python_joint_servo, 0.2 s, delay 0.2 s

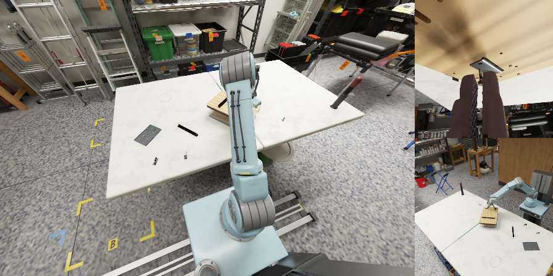R joints 8 44 -28 91 -13 38 46, 578 -335 126, 7 -44 -89, 98 18 -1, 7. Torso joints 454. Base. Camera 11 159 675, 59 -21 -78, -34 -94 0
arm.servo_j([0.147, 0.772, -0.497, 1.584, -0.233, 0.659, 0.796])
arm.gripper.move(0.007)
torso.move(0.454)
base.move(0.000, 0.000, 0.000)

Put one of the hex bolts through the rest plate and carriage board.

arm.servo_j([0.148, 0.778, -0.496, 1.586, -0.230, 0.651, 0.799])
arm.gripper.move(0.008)
